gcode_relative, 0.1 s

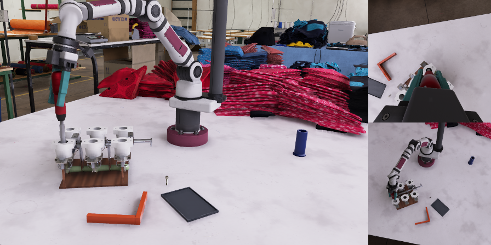R 529 -167 258, 25 -7 -96, -27 -96 0, 35. Camera 1215 547 495, -87 -40 -30, -43 90 3

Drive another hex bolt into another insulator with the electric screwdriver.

G91 G1 X1.4 Y0.3 Z-3.0 A0.0 B0.0 C0.0 S24.7
